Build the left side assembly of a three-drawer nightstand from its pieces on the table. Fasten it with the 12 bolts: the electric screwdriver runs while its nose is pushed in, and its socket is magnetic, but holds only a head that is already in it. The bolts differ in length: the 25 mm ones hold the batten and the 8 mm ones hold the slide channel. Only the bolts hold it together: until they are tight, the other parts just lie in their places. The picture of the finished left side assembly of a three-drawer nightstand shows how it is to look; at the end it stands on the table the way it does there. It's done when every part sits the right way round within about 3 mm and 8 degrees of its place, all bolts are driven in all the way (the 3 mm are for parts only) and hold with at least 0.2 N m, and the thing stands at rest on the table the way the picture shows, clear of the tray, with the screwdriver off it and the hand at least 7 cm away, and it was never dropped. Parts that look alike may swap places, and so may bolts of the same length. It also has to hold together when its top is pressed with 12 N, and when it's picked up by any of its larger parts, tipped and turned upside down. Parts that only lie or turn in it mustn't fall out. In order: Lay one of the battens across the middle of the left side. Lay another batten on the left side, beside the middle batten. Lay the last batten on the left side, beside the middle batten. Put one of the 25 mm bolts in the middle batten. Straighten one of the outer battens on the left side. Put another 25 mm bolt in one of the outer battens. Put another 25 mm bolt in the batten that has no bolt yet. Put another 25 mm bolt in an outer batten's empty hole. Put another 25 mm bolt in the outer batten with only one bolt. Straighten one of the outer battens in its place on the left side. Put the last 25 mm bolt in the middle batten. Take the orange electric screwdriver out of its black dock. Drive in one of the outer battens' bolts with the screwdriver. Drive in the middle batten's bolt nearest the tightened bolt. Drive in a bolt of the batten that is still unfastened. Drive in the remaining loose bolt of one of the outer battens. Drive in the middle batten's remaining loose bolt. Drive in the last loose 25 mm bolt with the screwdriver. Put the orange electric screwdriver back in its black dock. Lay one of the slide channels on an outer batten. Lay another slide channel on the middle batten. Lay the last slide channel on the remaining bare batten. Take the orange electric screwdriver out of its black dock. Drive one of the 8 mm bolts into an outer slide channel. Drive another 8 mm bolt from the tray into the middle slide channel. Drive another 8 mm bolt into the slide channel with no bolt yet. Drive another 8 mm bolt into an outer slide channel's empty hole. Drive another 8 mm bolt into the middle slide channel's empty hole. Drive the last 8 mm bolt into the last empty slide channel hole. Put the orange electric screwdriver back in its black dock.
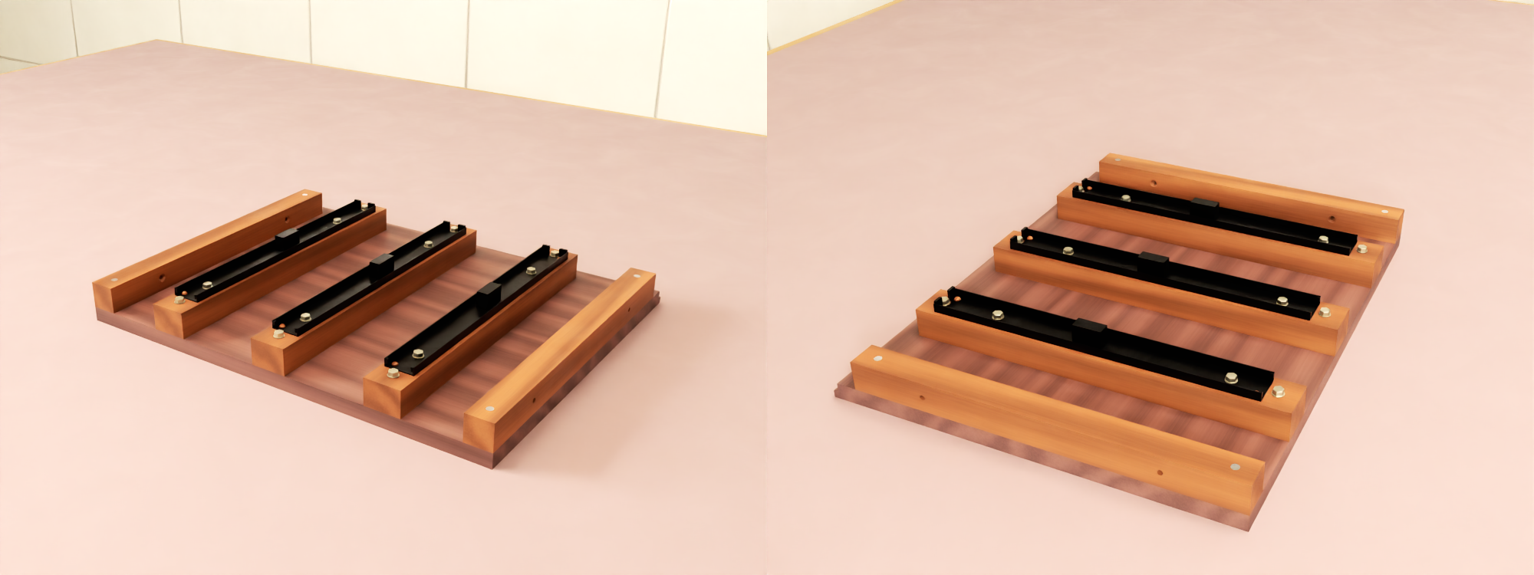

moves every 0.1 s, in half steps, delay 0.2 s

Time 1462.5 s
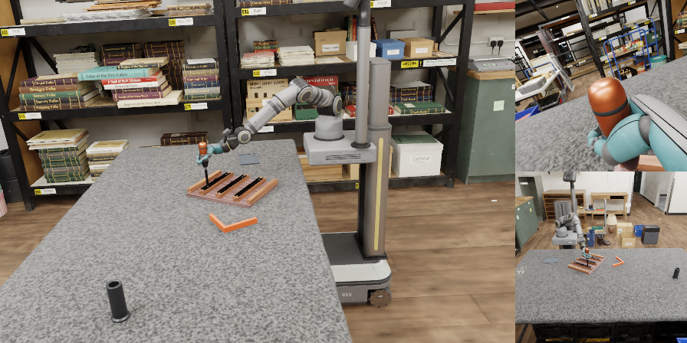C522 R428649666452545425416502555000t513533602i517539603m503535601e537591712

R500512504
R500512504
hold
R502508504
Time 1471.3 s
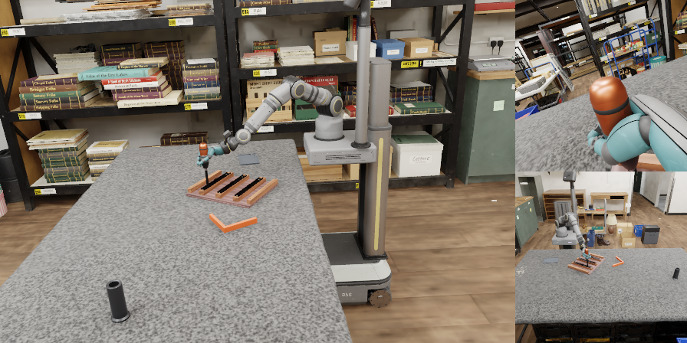C522 R429651667452545425416502555000t513534602i517539604m503535601e531589720

hold
hold
hold
hold
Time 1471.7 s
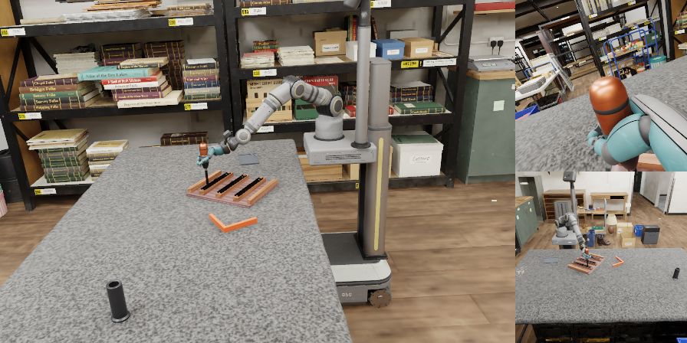C522 R429651667452545425416502555000t513534602i517539604m503535601e531589720

R500506500
R500504500
R500502500
R500498502
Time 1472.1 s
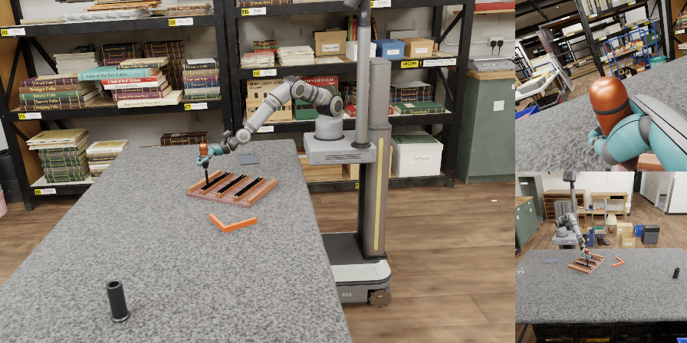C522 R429651667452545425416502555000t513534602i517539604m503535601e531589720

R502490502
R502478502
R506468503500496500500i498481489
R513456507502490498500
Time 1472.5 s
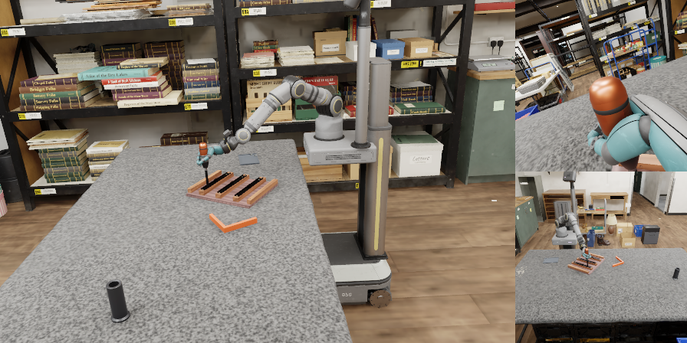C522 R429650667452545425416502555000t513534602i517539604m503535601e531588720

R525458511505484495500
R538470514507474493500
R550486516511464491500
R559498519513458488500
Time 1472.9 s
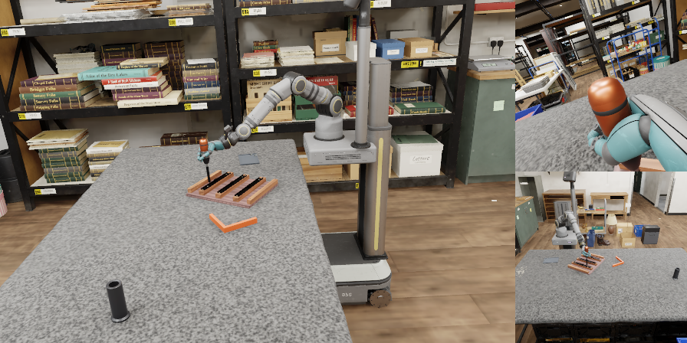C522 R430645667455546423414502551000t513534602i517539604m503535601e532584723

R565506521515452488500
R569510520517450490500
R571510522517448490500
R573510524517448492500
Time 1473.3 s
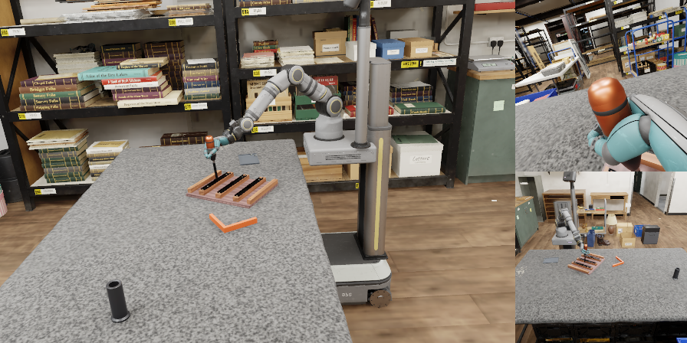C522 R439645669474553419406504534000t513534602i517539604m503535601e530577735

R571510526517450492500
R570510530517450494500
R567510539517450494500
R562508549517450494500
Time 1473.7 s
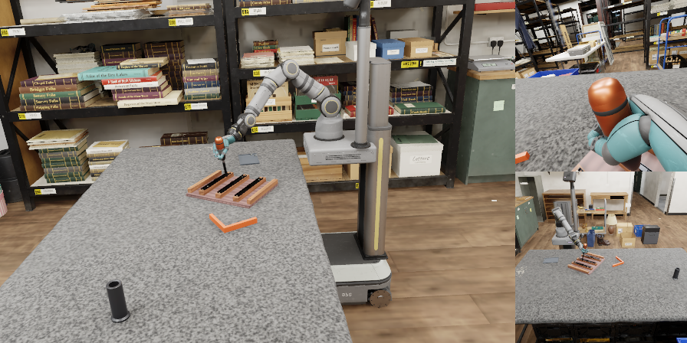C522 R451647673498561421401507508000t513534602i517539604m503535601e526575752

R560504562518450496500
R558502570518450498500
R559502576520448498500e501564615
R557502578520448500500
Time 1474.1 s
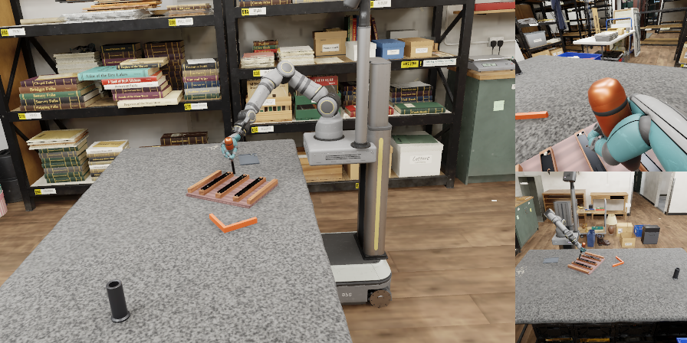C522 R462650679519569430402511483000t513534602i517539604m503535601e523581771

R556502580518448500500i498481488
R554506582518450500500
R552510583518450500500i498480488
R550510583520450502500
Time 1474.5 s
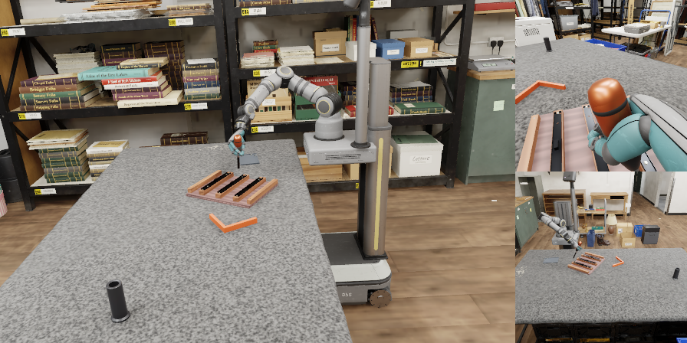C522 R471651691536575445410514459000t512534602i517539604m503535601e524589787

R546510585521450504500i498481489
R542510588521450504500i498482489
R537512594519450506500e520524536
R530512599519450506500t504517493
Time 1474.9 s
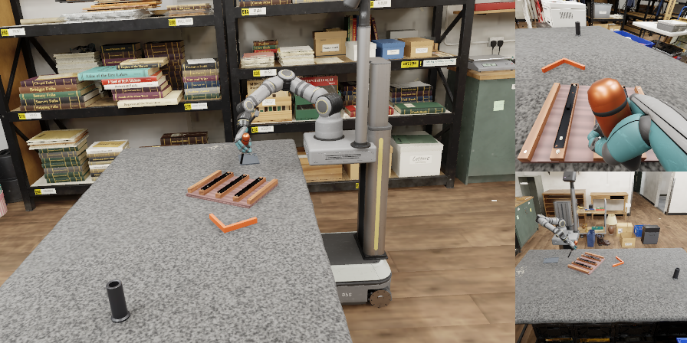C522 R479653705547581465423518439000t512533602i517539604m503535601e528594796

R522514604519450508500i498481489
R521512608519450508500
R521512608517450510500i498482489
R521512610517450510500
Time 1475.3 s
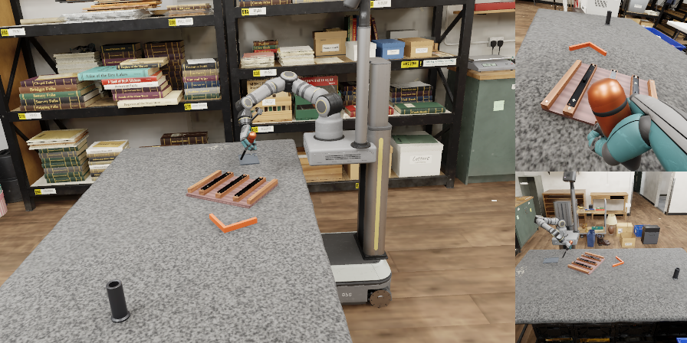C522 R484655720550585486440522423000t512533602i517539603m503535601e531597801

R519512611516450512500e530508529
R517514611516450512500i498481489
R511516609516450514500i498481488
R501518609514450515500t505517493i498482489
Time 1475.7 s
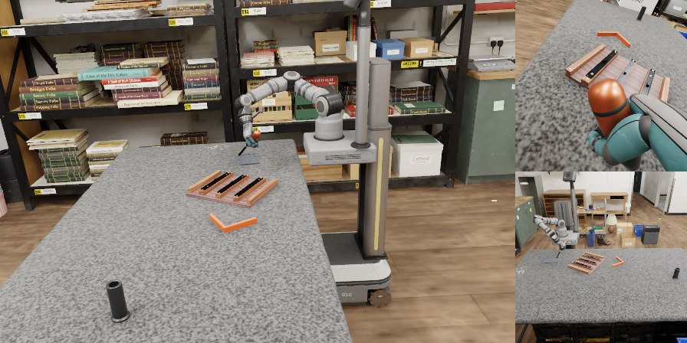C522 R487658738546589507461527412000t512533602i517539603m503535601e536598806

R490518608514450516500i498481489
R478516605512450517500i498481488e514514515
R472516604512452519500i498481489
R466516603510452519500
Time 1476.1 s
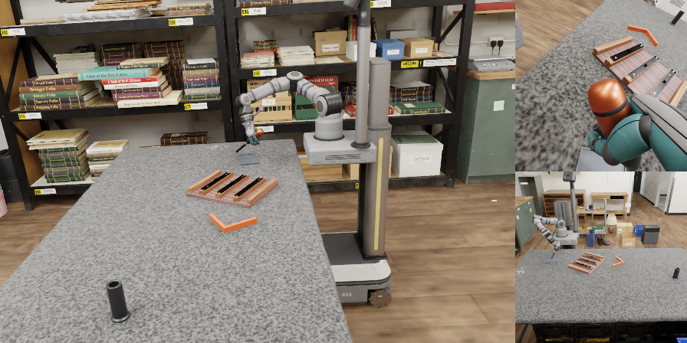C522 R487661755534591524483531407000t512533602i517539603m503535601e540599809

R462516603508452519500
R462516605508452519500
R462516603506452519500e510520513
R465514595504456520500
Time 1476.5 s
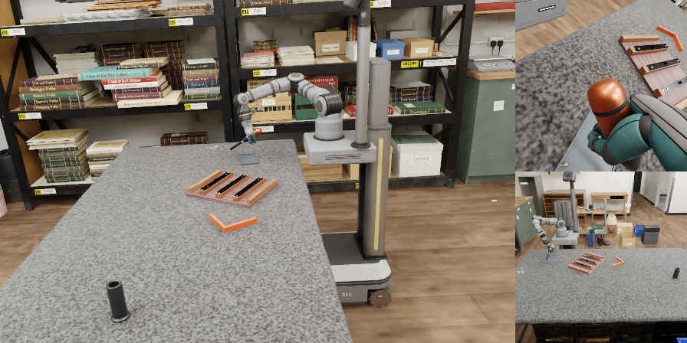C522 R482663772517592536503536407000t513533602i517539604m503535601e541601811

R471512580504462518500
R479508561504472514500
R487504542501480508500
R493502523
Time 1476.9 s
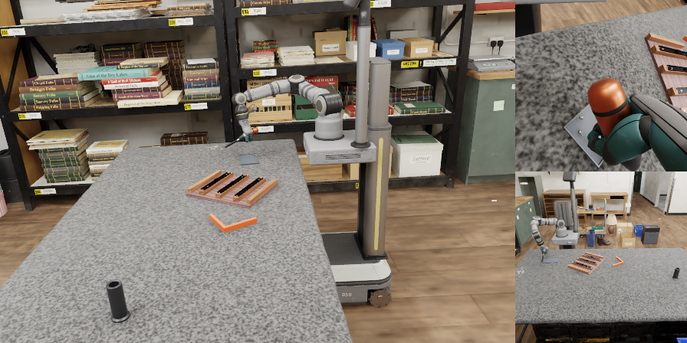C522 R476666787498592540522540411000t513533602i517539604m503535601e543604813

R495500511500496502500
hold
R500498500500500502500
hold
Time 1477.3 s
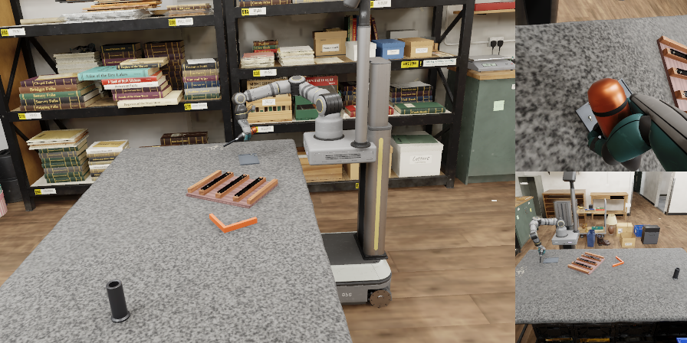C522 R474667792491591540528541413000t513533602i517539604m503535601e543605813

hold
hold
hold
B493501500
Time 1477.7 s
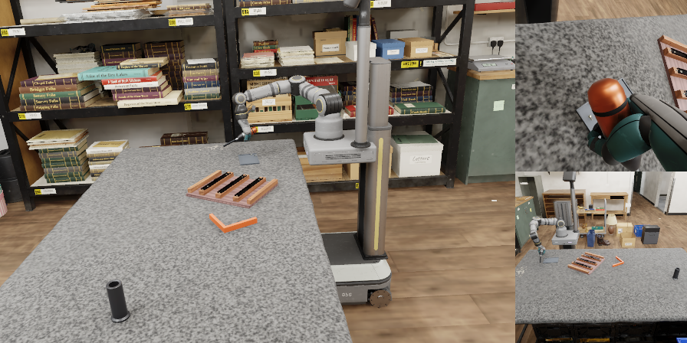C522 R474667793491591540528541413000t513533602i517539604m503535601e544604814

B480502500
B464504500
B452505500
B445506500
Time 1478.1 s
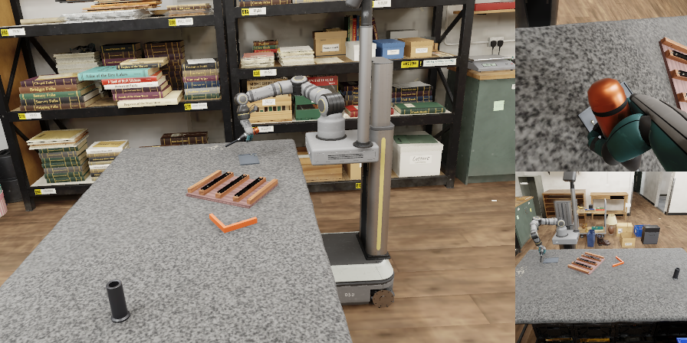C522 R478667792491591540528541413000t513533602i517539604m503535601e547604813

B444506500
B449505500
B459504500
B473503500
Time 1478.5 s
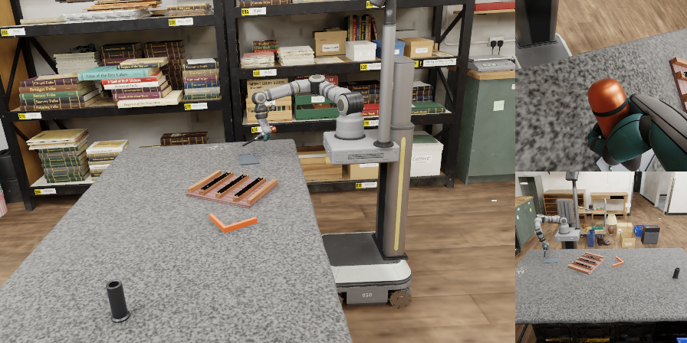C522 R501667789491591540527541413000t513533602i517539604m503535601e568604811

hold
hold
hold
hold
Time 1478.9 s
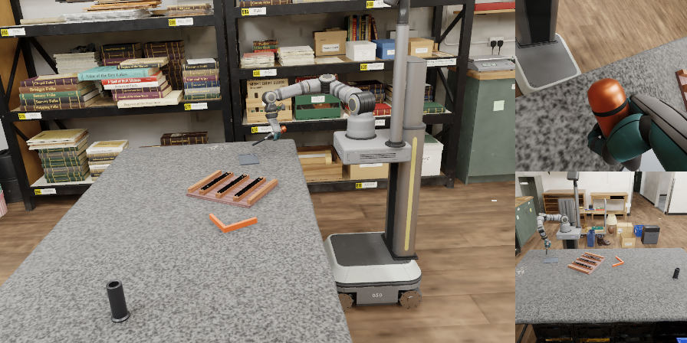C522 R511667788490591540527541413000t513533602i517539604m503535601e580604809

Ri498480488
hold
hold
hold
hold
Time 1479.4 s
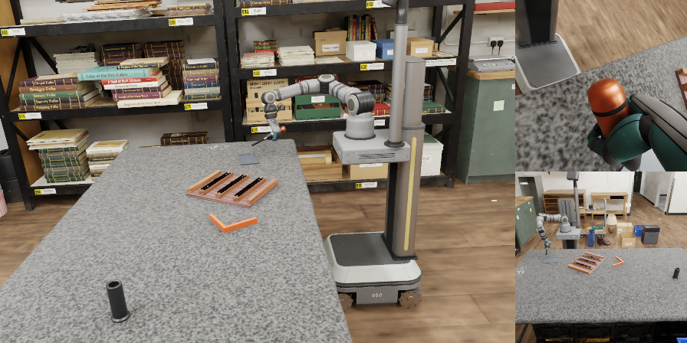C522 R510667788491591540527541413000t513533602i517539604m503535601e580604809

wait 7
R500506500
R498516502
R496528502
R496534504
R496534502
R498528502498498502500
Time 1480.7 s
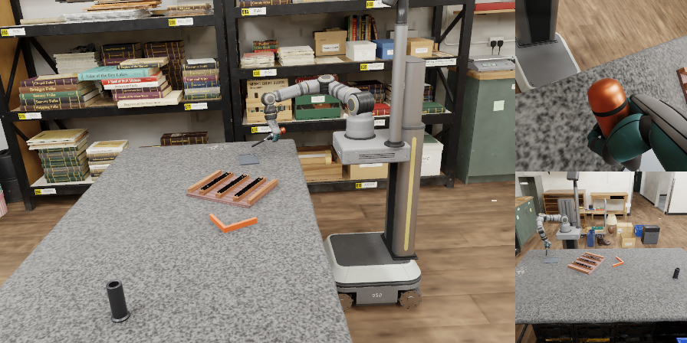C522 R510669788491591540527541413000t513533602i517539604m503535601e580605809

R498520500
hold
hold
hold
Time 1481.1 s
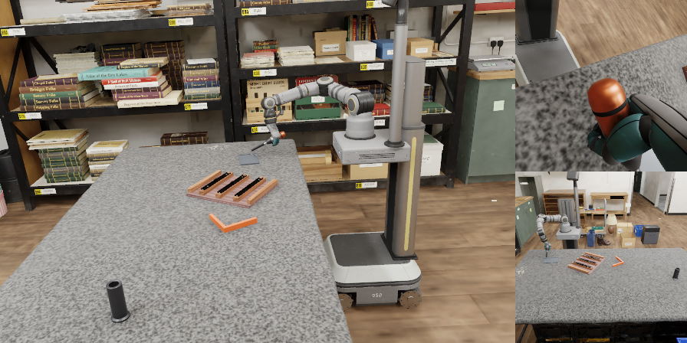C522 R510674789490591540528541413000t513533602i517539604m503535601e579607809

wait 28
R502498500t505516494
R502500502
R505504505
R509510511t505517493
R514516515
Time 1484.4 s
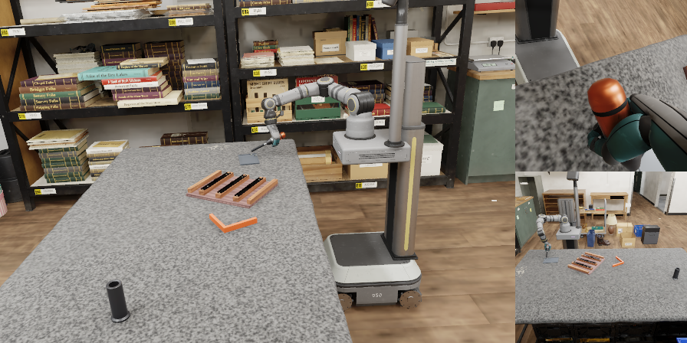C522 R510675789490591540528541413000t513533602i517539604m503535601e579608809

R514518516
R512518517
R508516513
R505514507
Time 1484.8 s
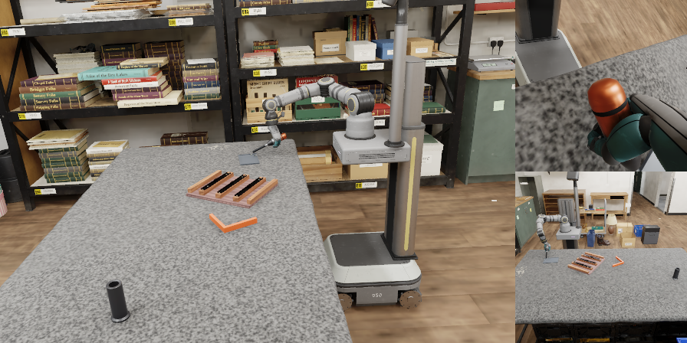C522 R511677791490591540528541413000t513533602i517539604m503535601e581608810

R502510502
R500506500
hold
hold
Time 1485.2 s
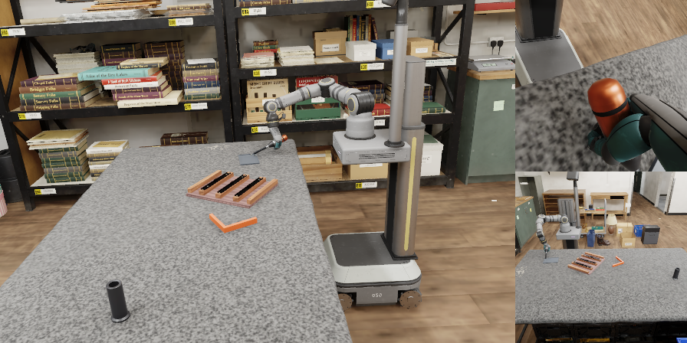C522 R512680793490591540528541413000t513533602i517539604m503535601e582609811

R500500500
hold
hold
hold
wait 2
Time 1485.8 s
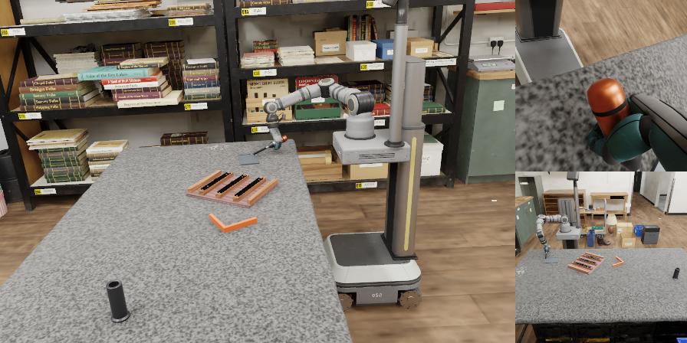C522 R512681793490591540528541413000t513533602i517538603m503535601e581610811

hold
hold
hold
hold
Ri498480487
hold
hold
Rt505517493
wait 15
Rt505518493
Ri498481488
R498498498
R496498498
R492498497
R490498497e489510495
R487500495
